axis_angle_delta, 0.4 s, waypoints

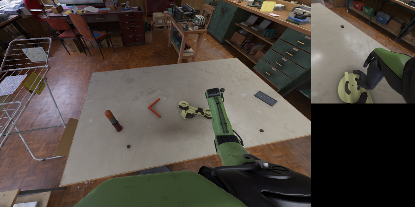R 461 -460 811, 30 -16 -94, -89 -40 -22, 11, tips 18 28 106, 18 66 108, 7 43 74, -10 40 66. Base. Head -5 54. Camera 123 -7 1467, 59 -5 -81, -9 -100 0

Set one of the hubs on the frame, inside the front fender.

position: 0.1 0.0 0.2; rotation: -0.43 -0.65 0.63 0.7; gripper: 1.1; thumb: 0.0 0.0 0.0; index: 0.0 0.0 0.0; middle: 0.0 0.0 0.0; ring: 0.0 0.0 -0.1
base: 0.0 0.0 0.0
